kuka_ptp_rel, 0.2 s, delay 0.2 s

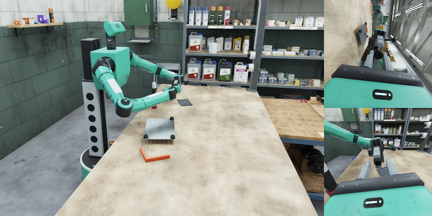R joints 52 42 -63 101 -33 39 -93, 566 -17 190, 0 100 0, 98 0 18, 46. L joints 55 42 -68 102 -28 36 -7, 565 9 188, 0 -100 0, -18 0 98, 27. Torso joints 555. Base. Camera 853 -1918 720, -19 92 -35, 98 20 0

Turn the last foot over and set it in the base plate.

R: PTP_REL {A1 0.03, A2 -0.09, A3 -0.05, A4 0.02, A5 -0.08, A6 -0.10, A7 0.08}
L: GRIP(0.2)
